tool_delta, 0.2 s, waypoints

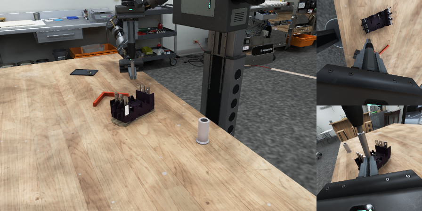R -114 401 1103, 16 21 -96, -99 1 -16, 5. L -112 224 1093, 0 100 0, -96 0 -28, 29. Base. Camera 540, 0 44 90, 100 1 0

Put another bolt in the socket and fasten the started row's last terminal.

R502500500500500500517 L500498501500499501471 B500500500
